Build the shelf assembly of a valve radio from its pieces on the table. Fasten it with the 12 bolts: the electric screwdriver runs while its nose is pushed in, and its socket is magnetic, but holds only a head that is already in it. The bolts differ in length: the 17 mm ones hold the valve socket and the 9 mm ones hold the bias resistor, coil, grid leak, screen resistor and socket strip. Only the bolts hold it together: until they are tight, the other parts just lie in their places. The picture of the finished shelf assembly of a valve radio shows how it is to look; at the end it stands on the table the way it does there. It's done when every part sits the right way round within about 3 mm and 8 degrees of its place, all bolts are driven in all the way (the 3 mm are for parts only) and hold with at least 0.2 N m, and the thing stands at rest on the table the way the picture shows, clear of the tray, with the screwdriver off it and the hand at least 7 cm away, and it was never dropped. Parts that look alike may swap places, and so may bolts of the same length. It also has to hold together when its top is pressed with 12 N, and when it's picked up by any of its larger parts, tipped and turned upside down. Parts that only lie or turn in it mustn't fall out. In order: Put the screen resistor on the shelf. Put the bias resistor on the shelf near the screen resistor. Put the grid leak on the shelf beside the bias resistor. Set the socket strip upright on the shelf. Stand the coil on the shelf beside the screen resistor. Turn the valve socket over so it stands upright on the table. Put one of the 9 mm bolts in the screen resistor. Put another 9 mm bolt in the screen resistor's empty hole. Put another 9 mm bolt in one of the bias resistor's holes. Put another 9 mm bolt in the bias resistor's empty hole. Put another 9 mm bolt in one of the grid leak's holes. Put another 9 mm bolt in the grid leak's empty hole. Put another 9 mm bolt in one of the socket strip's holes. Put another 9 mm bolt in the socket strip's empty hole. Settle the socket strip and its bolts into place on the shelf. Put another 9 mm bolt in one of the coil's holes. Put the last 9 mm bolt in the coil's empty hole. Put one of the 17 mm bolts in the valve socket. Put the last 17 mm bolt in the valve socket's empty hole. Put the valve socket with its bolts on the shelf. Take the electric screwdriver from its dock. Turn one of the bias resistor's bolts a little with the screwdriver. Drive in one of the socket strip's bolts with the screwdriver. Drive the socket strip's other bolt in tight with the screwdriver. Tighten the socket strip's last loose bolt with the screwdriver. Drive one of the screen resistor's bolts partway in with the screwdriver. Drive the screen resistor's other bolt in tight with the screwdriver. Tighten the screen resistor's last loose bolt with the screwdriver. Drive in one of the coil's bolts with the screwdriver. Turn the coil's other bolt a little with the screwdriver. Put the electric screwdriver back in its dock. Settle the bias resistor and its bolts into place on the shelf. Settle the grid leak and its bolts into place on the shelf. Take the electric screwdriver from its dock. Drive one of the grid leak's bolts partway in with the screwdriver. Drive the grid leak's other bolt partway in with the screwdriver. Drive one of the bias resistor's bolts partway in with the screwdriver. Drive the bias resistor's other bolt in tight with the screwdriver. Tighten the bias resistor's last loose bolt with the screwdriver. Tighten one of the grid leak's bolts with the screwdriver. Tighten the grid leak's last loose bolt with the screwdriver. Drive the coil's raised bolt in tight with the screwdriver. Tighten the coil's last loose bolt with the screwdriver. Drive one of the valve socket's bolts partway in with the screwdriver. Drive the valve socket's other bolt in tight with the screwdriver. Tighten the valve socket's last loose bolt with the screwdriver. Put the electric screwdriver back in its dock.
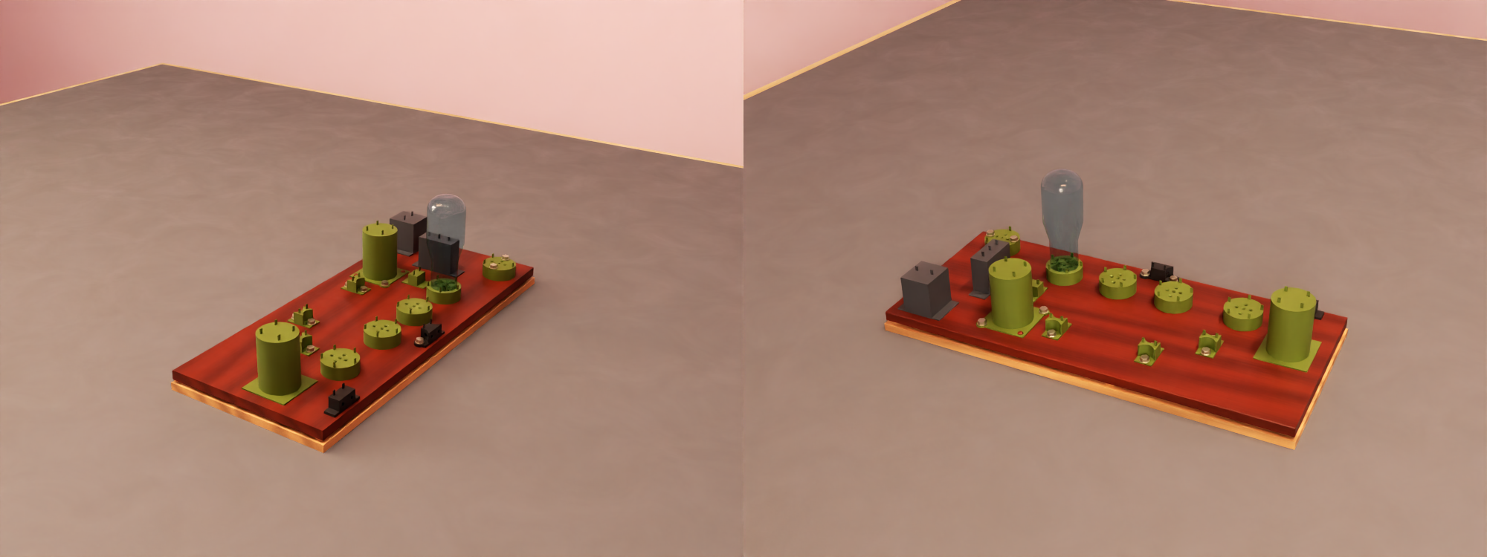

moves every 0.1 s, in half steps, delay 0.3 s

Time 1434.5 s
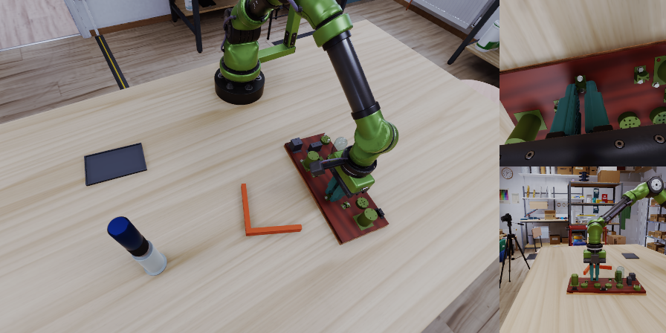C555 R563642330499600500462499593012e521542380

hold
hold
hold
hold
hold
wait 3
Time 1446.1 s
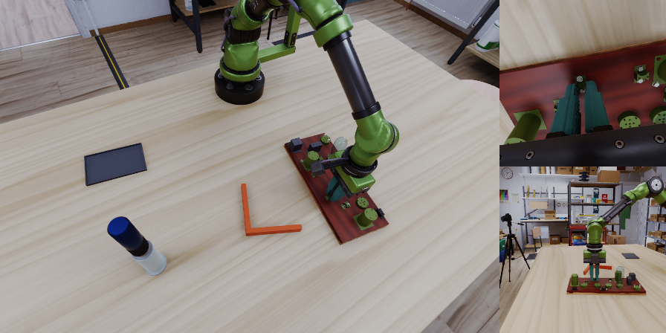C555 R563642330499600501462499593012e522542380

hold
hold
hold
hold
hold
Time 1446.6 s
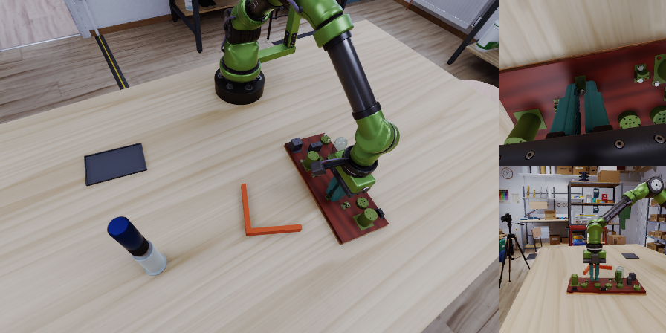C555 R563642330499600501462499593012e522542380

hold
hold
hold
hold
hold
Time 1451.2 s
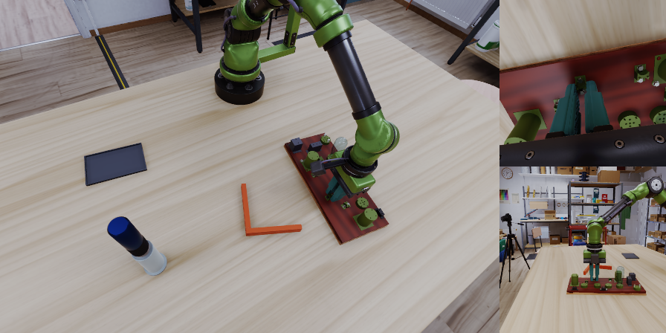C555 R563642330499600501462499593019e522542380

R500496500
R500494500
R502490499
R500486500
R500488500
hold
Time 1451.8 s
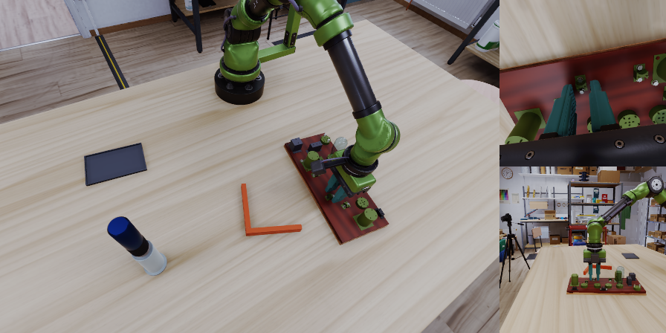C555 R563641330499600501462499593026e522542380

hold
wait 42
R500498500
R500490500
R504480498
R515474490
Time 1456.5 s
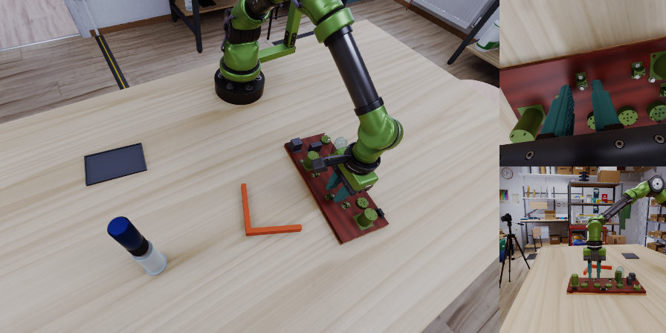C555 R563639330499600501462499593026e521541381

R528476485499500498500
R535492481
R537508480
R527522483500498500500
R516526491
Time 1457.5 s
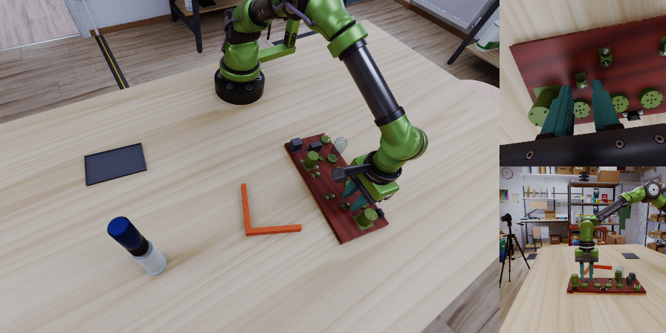C555 R573639324500600500462500592026e527548378

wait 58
R500504500500500500493
R501510502
R501514502
R500512500
R500508500
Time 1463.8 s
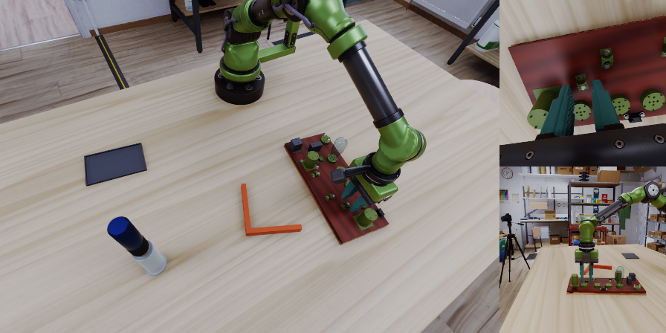C555 R573640324500600500462500592026e527548377

R500504500
R500502500
hold
R500500500500500500481
hold
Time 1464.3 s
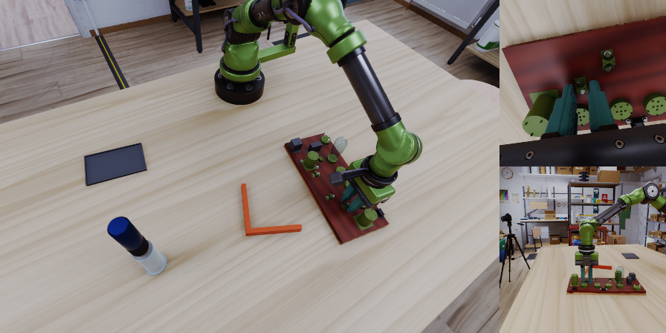C555 R573642325500600500462500592019e527549377

hold
hold
hold
hold
hold
hold
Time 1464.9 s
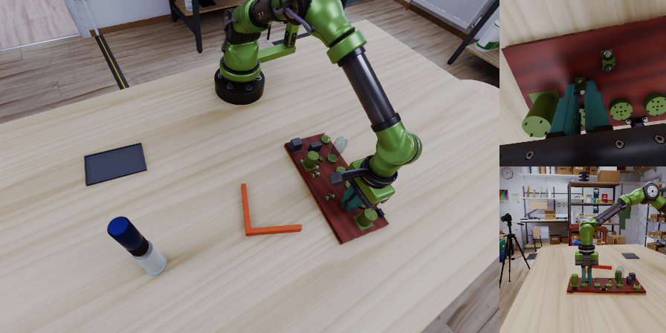C555 R573643325500600500462500592012e527549377

hold
hold
hold
hold
hold
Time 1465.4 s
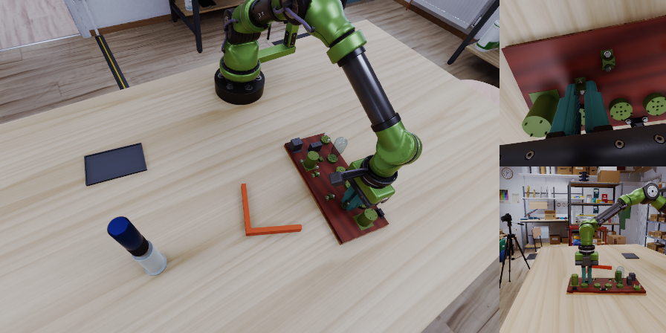C555 R573642325500600500462500592012e527549377

hold
hold
R497500499
hold
hold
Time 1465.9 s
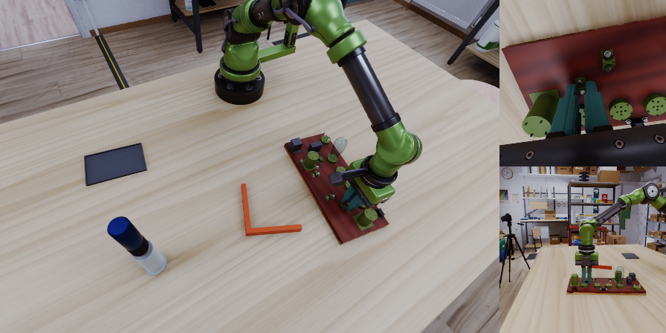C555 R573642325500600500462500592012e527549377

R499500498
hold
hold
hold
hold
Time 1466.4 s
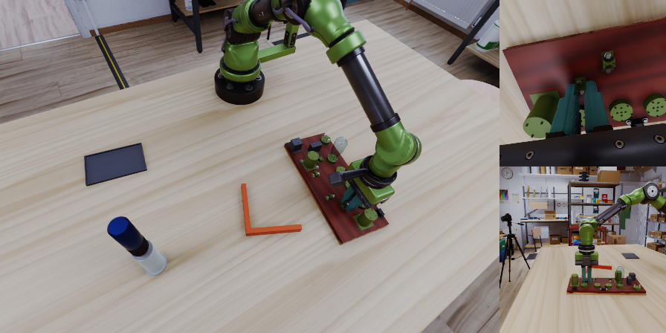C555 R572642324500600500462500592012e527549377

Re506496506
hold
hold
hold
hold
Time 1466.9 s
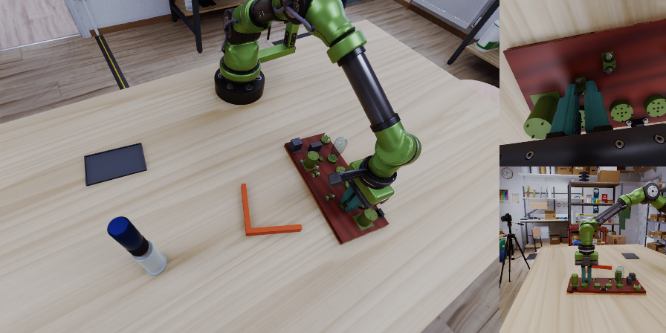C555 R572643324500600500462500592012e528549377

hold
hold
hold
hold
hold
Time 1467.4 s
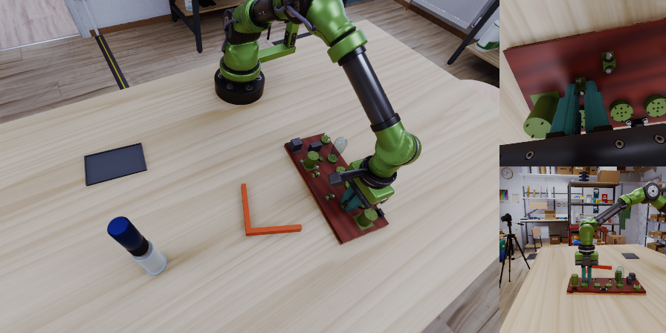C555 R572643324500600500462500592012e528549377

hold
hold
hold
hold
hold
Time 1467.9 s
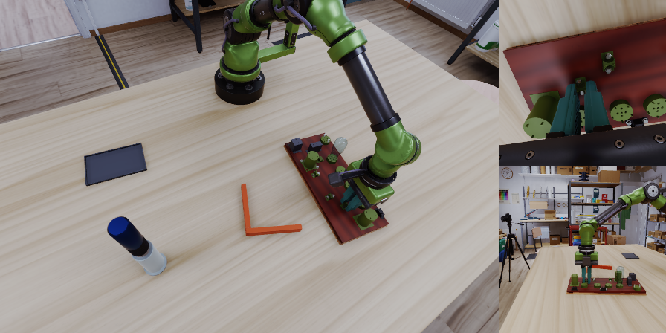C555 R572643324500600500462500592012e528549377

hold
hold
hold
hold
hold
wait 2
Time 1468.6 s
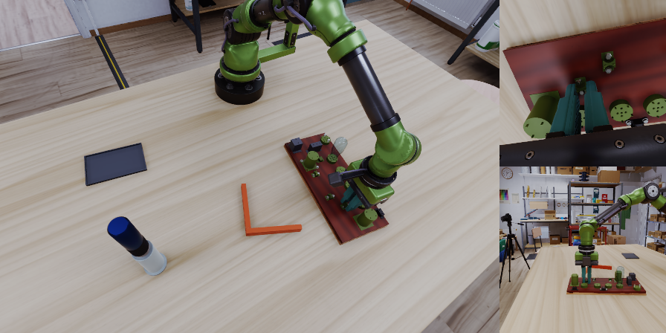C555 R572643324500600500462500592012e528549377

hold
hold
hold
hold
hold
hold
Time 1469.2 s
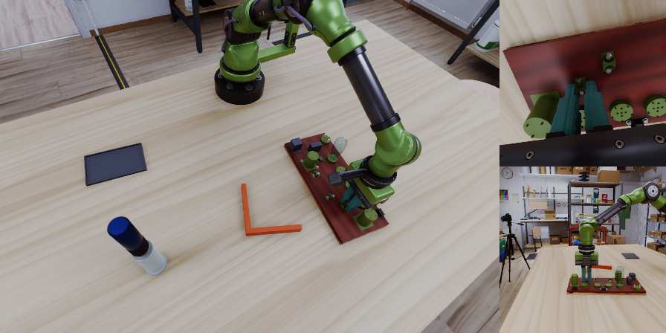C555 R572643324500600500462500592012e528549377

hold
hold
hold
hold
hold
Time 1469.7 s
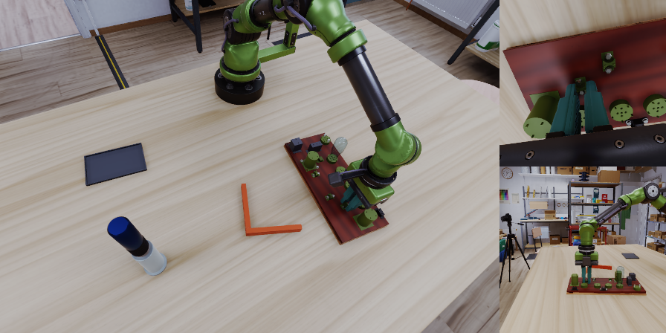C555 R572643324500600500462500592012e528549377

hold
hold
hold
hold
hold
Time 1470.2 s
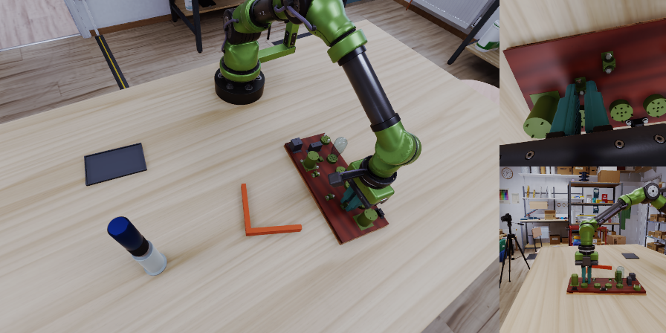C555 R572643324500600500462500592012e528549377

hold
hold
R500498500
R500496500
R500494500
hold
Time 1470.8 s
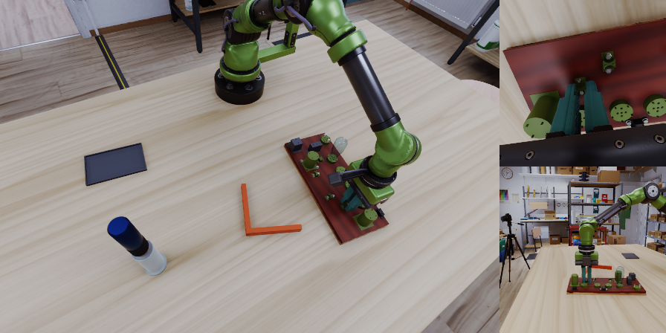C555 R572642324500600500462500592012e528549377

R500496500
R500496500
hold
hold
hold
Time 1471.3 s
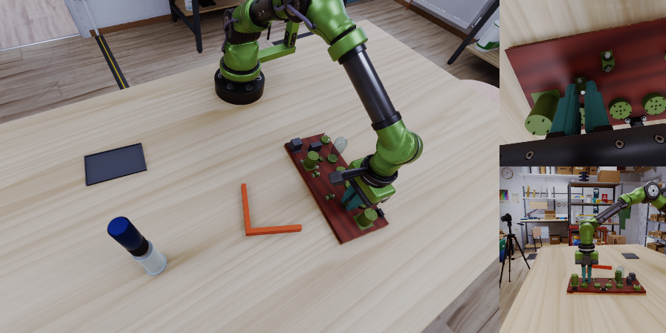C555 R572641324500600500462500592012e528548378

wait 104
R501502502
hold
hold
hold
R500502500
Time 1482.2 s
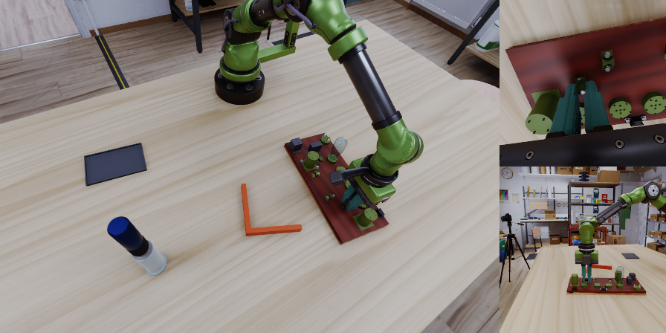C555 R572641324500600500462500592012e528548378

hold
hold
hold
R499502498
hold
hold
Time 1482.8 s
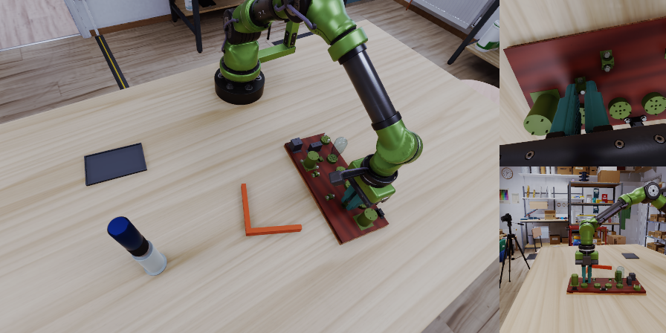C555 R572642325500600500462500592012e528548378

hold
hold
hold
hold
hold
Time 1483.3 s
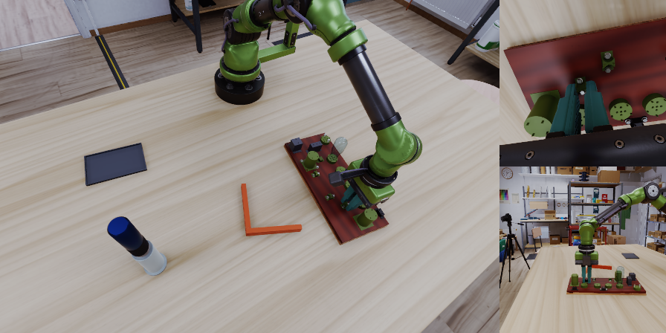C555 R572642324500600500462500592012e528549377

hold
hold
hold
hold
hold
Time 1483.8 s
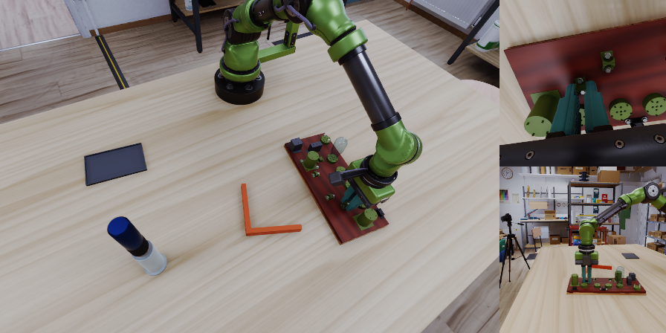C555 R572642324500600500462500592012e528549377

hold
hold
hold
hold
hold
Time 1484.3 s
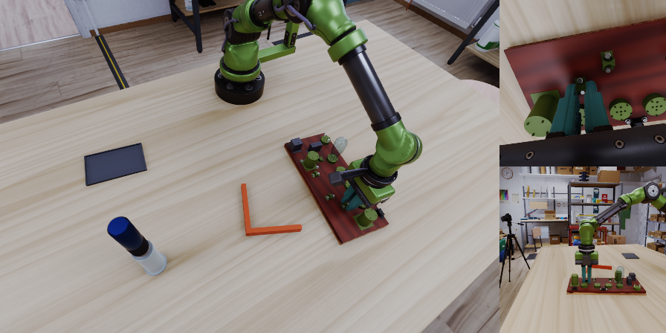C555 R572642324500600500462500592012e528549377

hold
hold
hold
hold
hold
